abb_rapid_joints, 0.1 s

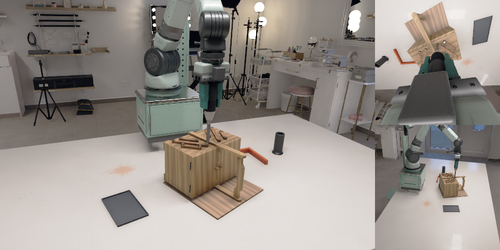R joints -31 21 -34 112 15 51 -19, 421 -6 309, 0 0 -100, 14 -99 0, 35. Camera 1160 -374 549, -87 35 -35, 37 93 2
MoveAbsJ [-30.9,21.5,-33.8,112.0,15.4,50.9,-18.5], vmax, fine, tool0;
g_MoveTo 35.0;

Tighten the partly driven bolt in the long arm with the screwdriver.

MoveAbsJ [-31.2,21.0,-33.7,113.0,15.3,50.2,-18.4], vmax, fine, tool0;
g_MoveTo 0.0;
